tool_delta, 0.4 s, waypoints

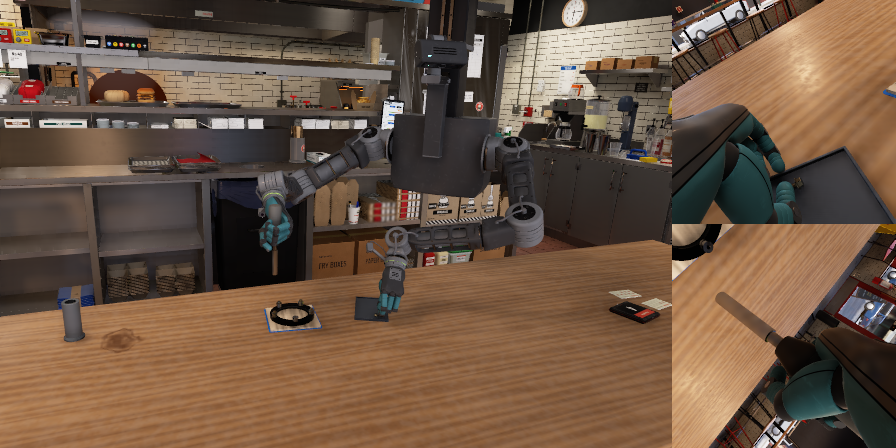R -175 372 1160, -48 27 -84, 85 38 -36, 0, tips 37 65 102, 20 36 71, 6 37 70, -9 33 65. L 147 610 1265, -21 98 -7, 0 7 100, 5, tips 18 -33 106, 18 -61 108, 6 -44 74, -10 -40 66. Base. Camera 623, 1 27 96, 100 -3 0

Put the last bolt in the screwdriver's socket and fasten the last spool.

R500500500499500500500t497509495i502509484m502506481r499509481 L499502515500500499499t500500499i500499500m500501500r500500499 B500500500
